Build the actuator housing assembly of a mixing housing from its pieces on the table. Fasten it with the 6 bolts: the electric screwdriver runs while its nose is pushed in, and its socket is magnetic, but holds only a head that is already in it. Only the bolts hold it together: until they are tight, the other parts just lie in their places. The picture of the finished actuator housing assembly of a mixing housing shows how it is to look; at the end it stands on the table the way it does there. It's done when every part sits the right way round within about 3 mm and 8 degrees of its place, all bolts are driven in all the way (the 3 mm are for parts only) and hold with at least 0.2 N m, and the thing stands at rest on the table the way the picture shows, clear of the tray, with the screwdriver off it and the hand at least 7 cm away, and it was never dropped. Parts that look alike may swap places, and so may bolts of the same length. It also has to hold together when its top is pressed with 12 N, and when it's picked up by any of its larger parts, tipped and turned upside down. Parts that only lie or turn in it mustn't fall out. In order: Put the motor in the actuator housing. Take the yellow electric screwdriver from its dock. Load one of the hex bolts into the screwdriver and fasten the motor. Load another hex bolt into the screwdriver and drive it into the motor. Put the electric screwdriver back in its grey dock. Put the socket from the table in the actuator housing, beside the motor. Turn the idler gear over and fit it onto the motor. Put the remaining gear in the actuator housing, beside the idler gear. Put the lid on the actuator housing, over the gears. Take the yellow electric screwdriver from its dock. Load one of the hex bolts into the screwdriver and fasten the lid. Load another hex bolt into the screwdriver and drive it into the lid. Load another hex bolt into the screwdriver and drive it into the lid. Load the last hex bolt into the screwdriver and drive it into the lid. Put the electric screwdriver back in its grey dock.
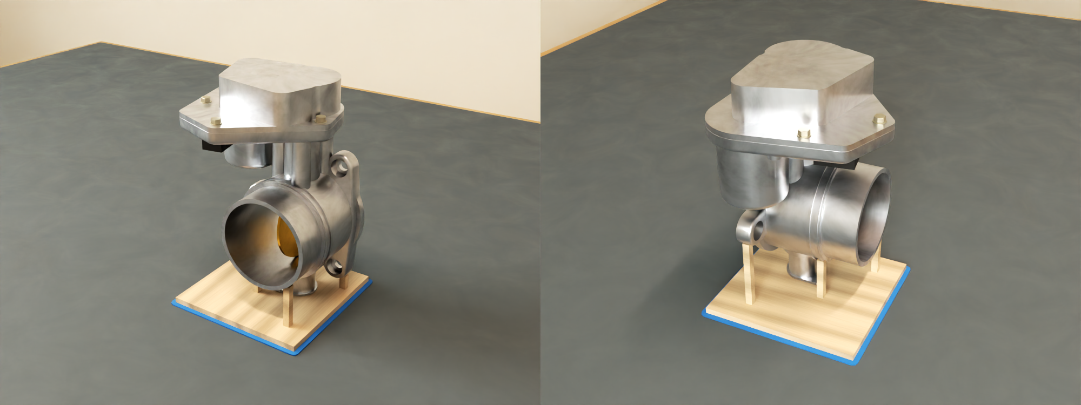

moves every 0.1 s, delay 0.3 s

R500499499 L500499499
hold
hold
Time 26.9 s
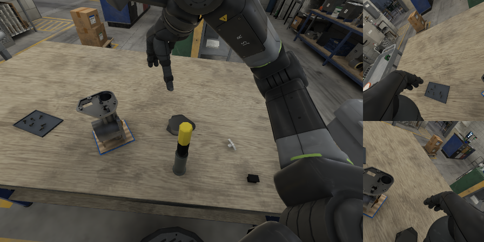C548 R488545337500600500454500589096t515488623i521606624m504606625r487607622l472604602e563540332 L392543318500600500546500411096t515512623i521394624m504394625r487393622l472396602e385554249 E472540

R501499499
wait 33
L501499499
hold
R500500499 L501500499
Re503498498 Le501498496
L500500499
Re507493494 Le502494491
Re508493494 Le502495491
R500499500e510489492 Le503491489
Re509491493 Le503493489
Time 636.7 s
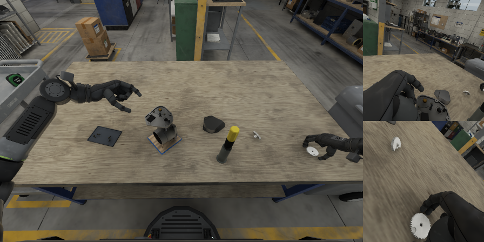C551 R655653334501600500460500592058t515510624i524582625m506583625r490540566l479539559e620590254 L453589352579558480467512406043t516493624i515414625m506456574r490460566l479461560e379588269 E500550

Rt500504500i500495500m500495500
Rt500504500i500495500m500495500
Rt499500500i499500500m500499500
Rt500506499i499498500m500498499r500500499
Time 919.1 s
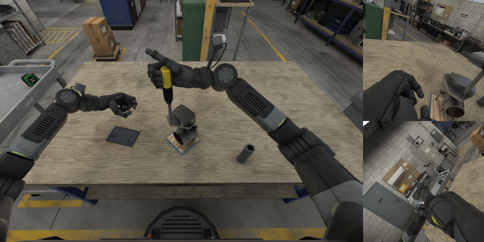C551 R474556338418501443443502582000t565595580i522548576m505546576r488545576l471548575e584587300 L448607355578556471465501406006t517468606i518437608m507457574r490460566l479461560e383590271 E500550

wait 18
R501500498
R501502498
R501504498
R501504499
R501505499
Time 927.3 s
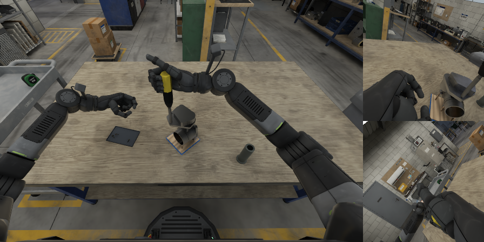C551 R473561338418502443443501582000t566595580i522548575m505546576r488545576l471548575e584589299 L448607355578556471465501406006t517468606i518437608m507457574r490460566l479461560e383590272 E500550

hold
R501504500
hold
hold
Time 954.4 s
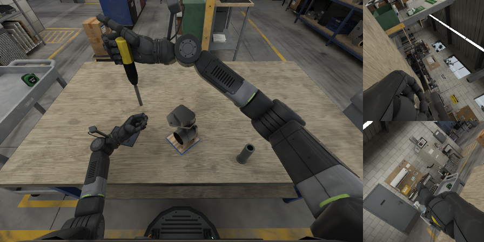C551 R447537341418500443443500582000t566595580i522548575m505545576r489544576l471547575e563572313 L462617350596473492491501400000t519459606i519446608m507455563r490457556l478458551e429625253 E500550

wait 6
L501495499500501500500e492498501
L502489499500503500500
L501481499501506501500
L501475499502508501500
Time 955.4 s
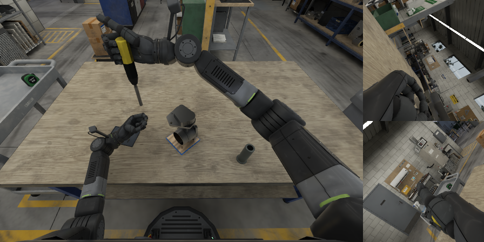C551 R447537341418500443443500582000t566595580i522548575m505545576r489544576l471547575e563572313 L462617350596473492491500400000t519459606i519446608m507455563r490457556l478458551e428625253 E500550

L500471499502509500500
L500471498501509500500
L500473498501508500500
L500478498501507501500
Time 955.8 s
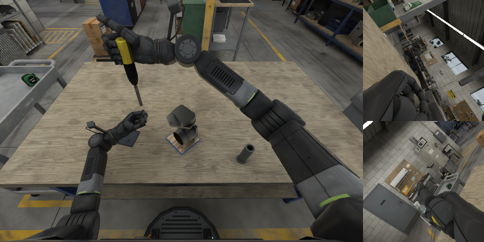C551 R447537341418500443443500582000t566595580i522548575m505545576r489544576l471547575e563572313 L462611349595474485485501401000t519459606i519446608m507455563r490457556l478458551e425624256 E500550

L501484499
L501492499500502500500t500494496
L501497499
hold
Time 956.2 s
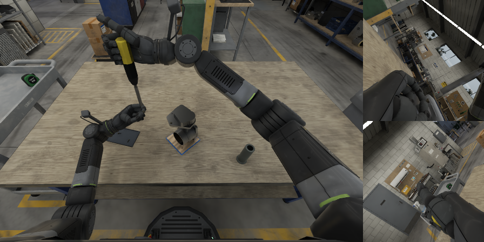C551 R447537341418500443443500582000t566595580i522548575m505545576r489544576l471547575e563572313 L462601349593475474473503404000t519459606i519446608m507455563r490457556l478458551e420621261 E500550

hold
hold
hold
hold
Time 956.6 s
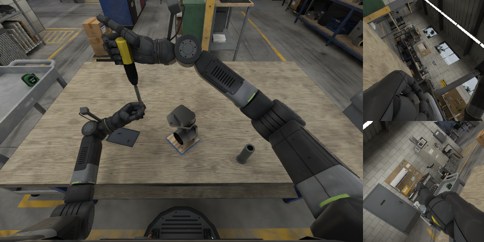C551 R447537341418500443443500582000t566595580i522548575m505545576r489544576l471547575e563572313 L462600349593474473473503404000t518459605i519446608m507455563r490457556l478458551e420621261 E500550

hold
hold
hold
Lt501495497
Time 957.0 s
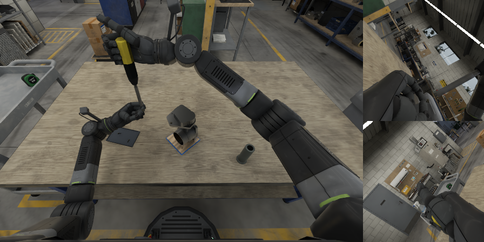C551 R447537341418500443443500582000t566595580i522548575m505545576r489544576l471547575e563572313 L462600349593474473473503404000t518459605i519446608m507455563r490457556l478458551e420621261 E500550

hold
hold
hold
hold
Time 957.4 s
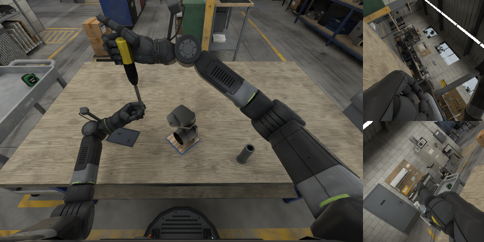C551 R447537341418500443443500582000t566595580i522548575m505545576r489544576l471547575e563572313 L462600349593474473473503404000t518458605i519446608m507455563r490457556l478458551e420621261 E500550

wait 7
Lt502496498
hold
hold
Li501505497
hold
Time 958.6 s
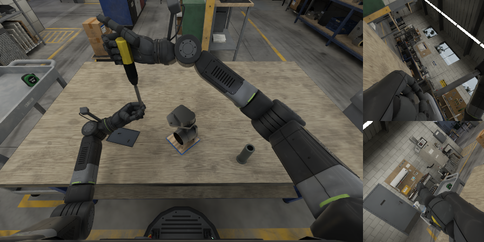C551 R447537341418500443443500582000t566595580i522548575m505545576r489544576l471547575e563572313 L462600349593474473473503404000t518459605i519446608m507455563r490457556l478458551e420621261 E500550

hold
hold
hold
hold
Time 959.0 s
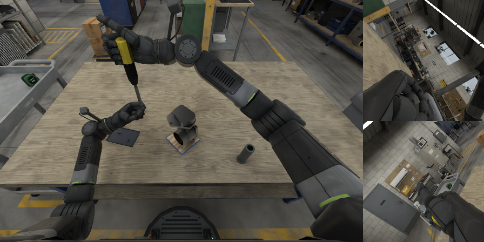C551 R447537341418500443443500582000t566595580i522548575m505545576r489544576l471547575e563572313 L462600349593474473473503404000t519459605i519446608m507455563r490457556l478458551e420621261 E500550

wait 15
Lt500496499
hold
hold
Lt501496498
hold
hold
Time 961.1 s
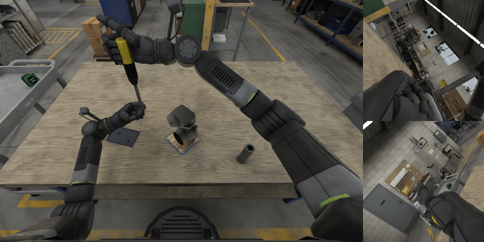C551 R447537341418500443443500582000t566595580i522548575m505545576r489544576l471547575e563572313 L462600349593474473473503404000t518459606i519446608m507455563r490457556l478458551e420621261 E500550

hold
hold
hold
hold
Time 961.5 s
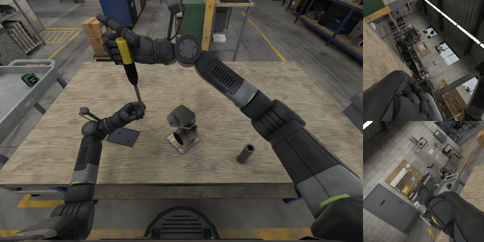C551 R447537341418500443443500582000t566595580i522548575m505545576r489544576l471547575e563572313 L462600349593474473473503404000t518459606i519446608m507455563r490457556l478458551e420621261 E500550

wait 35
Lt501495497
hold
hold
hold
hold
hold
hold
hold
hold
hold
hold
hold
hold
hold
hold
hold
hold
hold
hold
hold
hold
hold
hold
hold
hold
hold
hold
hold
hold
hold
hold
hold
hold
hold
hold
L501497499500498499500
L501494499499496498500
L500492498498493496500
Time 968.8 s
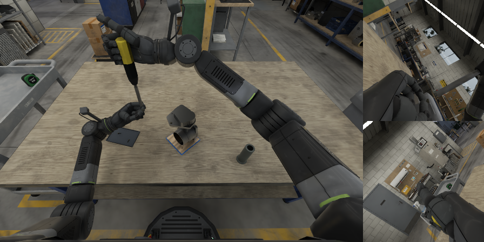C551 R447537341418500443443500582000t566595580i522548575m505545576r489544576l471547575e563572313 L462600349593474473473503404000t518459606i519446608m507455563r490457556l478458551e420621261 E500550

L500491498497492495500
L500491498497493496500
L501491499498496497500
L501492500499498499500
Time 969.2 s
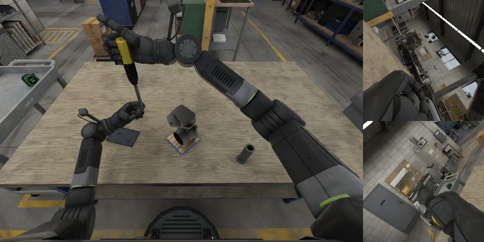C551 R447537341418500443443500582000t566595580i522548575m505545576r489544576l471547575e563572313 L461598349593470481480501402000t518459606i519446608m507455563r490457556l478458551e422623257 E500550

hold
hold
hold
hold
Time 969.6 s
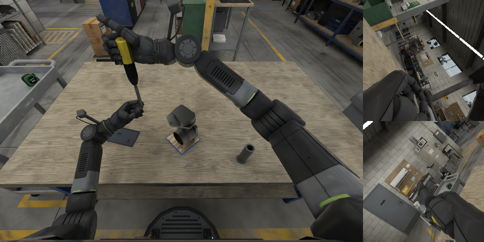C551 R447537341418500443443500582000t566595580i522548575m505545576r489544576l471547575e563572313 L461595349593467485484500401000t518459606i519446608m507455563r490457556l478458551e423623256 E500550

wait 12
Li501504498
hold
hold
hold
hold
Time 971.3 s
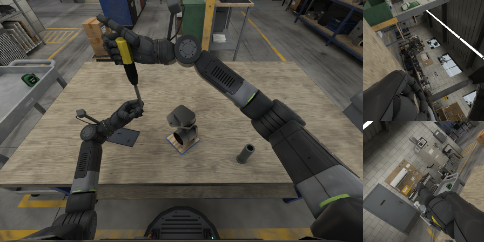C551 R447537341418500443443500582000t566595580i522548575m505545576r489544576l471547575e563572313 L461595349593467485484500401000t519459606i519446608m507455563r490457556l478458551e423623256 E500550

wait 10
Lt501495496
hold
hold
hold
hold
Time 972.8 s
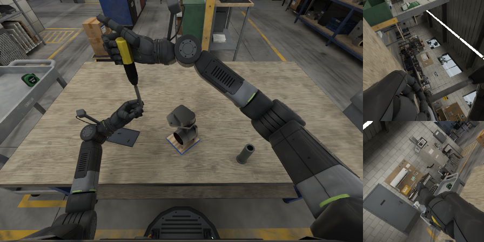C551 R447537341418500443443500582000t566595580i522548575m505545576r489544576l471547575e563572313 L461595349593467485484500401000t519459606i519446608m507455563r490457556l478458551e423623256 E500550

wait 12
Le497500499
L502497498
hold
L501497499
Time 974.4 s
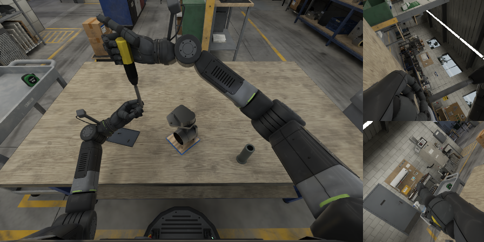C551 R447537341418500443443500582000t566595580i522548575m505545576r489544576l471547575e563572313 L461595349593467485484500401000t519459606i519446608m507455563r490457556l478458551e423623256 E500550

hold
hold
hold
hold
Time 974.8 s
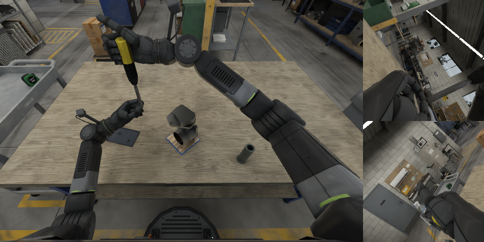C551 R447537341418500443443500582000t566595580i522548575m505545576r489544576l471547575e563572313 L462594349593467485484500401000t519459606i519446608m507455563r490457556l478458551e422623255 E500550

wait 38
Lt500494496
hold
hold
hold
hold
hold
hold
Lt500496498i500503499
Lt500499499i500501499
Lt500501500i500499500
Lt500502500i500498500
Lt500503500i500497500
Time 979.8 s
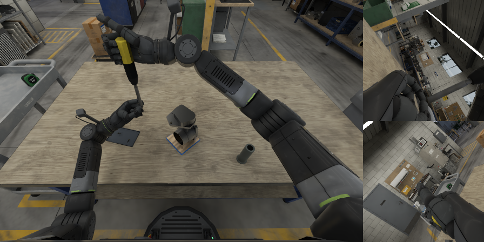C551 R447537341418500443443500582000t566595580i522548575m505545576r489544576l471547575e563572313 L462594349593467485484500401000t518459606i519446608m507455563r490457556l478458551e422623255 E500550

Lt500506500i500494500m500501504r500501502l500501501
Lt499507500i499493500m500502507r500501504l501502505
Lt499506501m500502507r500503505l500501503
Lm500500506r500501506l500502505
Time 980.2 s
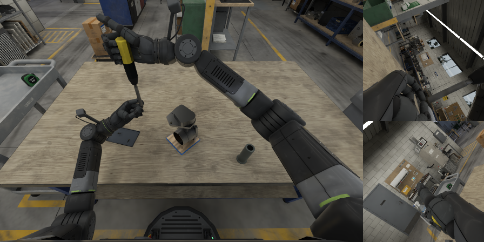C551 R447537341418500443443500582000t566595580i522548575m505545576r489544576l471547575e563572313 L462594349593467485484500401000t518463606i519442608m507456564r490457557l478458551e422623255 E500550

Lm500499504r500501505l500501504
Lm500499503r500499503
Lr500500502
L499499499l500500501
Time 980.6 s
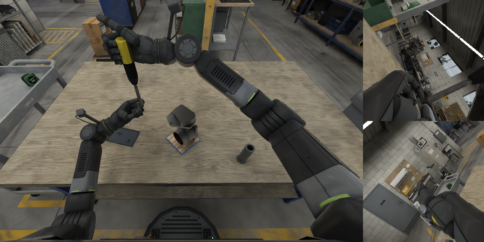C551 R447537341418500443443500582000t566595580i522548575m505545576r489544576l471547575e563572313 L462594349593467485484500401006t517468606i518437608m507457572r490460564l478461557e422623255 E500550

L493501500
L485504501501500501500
L481507503502501507500
R503499499 L482508505504503514500
R510500500 L486507506506505522500
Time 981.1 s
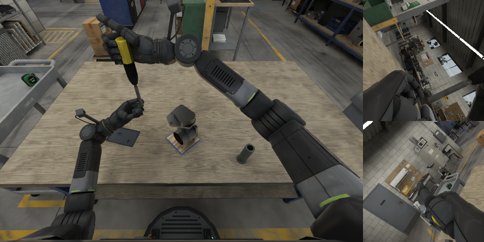C551 R447537341418500443443500582000t566595580i522548575m505545576r489544576l471547575e562572313 L460595349593467485484500401007t517469607i518437608m507456574r490460566l478461559e421623256 E500550

R520501502 L491507505507505526500
R532503504 L494506505508505528500
R542506505 L495506505508506529500
R550509507 L495505506508506529500
